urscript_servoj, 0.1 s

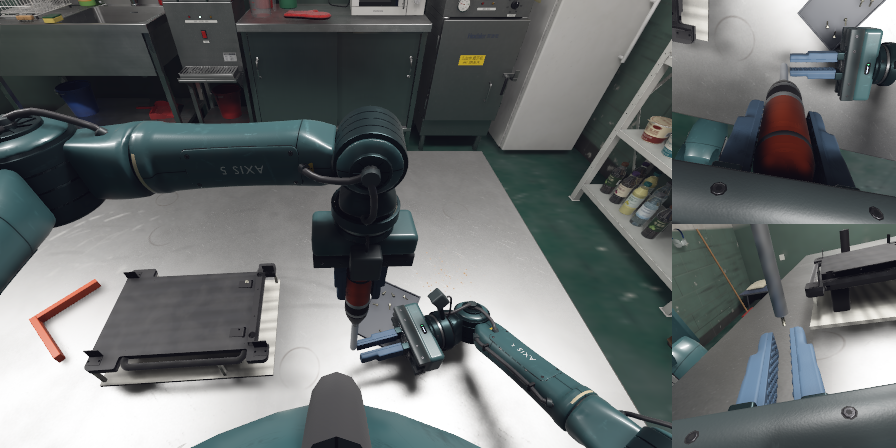R joints 20 24 -41 64 -53 83 -112, 364 -50 834, -26 97 0, 97 26 0, 12. L joints 87 11 -86 105 -92 94 95, 361 -29 1025, 0 0 -100, 3 -100 0, 34. Torso joints 453. Base. Head 0 44. Camera 112 0 1384, 72 0 -69, 0 -100 0
servoj([0.3502, 0.4272, -0.7176, 1.1138, -0.9267, 1.4451, -1.9584]) # right
rq_move(227) # right
servoj([1.5174, 0.1985, -1.5004, 1.8251, -1.6038, 1.6431, 1.6549]) # left
rq_move(176) # left
set_torso([0.453])
set_base([0.000, 0.000, 0.0000])
set_head([0.0011, 0.7668])

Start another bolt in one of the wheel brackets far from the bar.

servoj([0.4066, 0.4664, -0.7296, 1.1550, -0.9134, 1.4787, -1.8210]) # right
servoj([1.5401, 0.2817, -1.4710, 1.8619, -1.5695, 1.6682, 1.6100]) # left
rq_move(199) # left
set_base([0.000, 0.000, 0.0001])
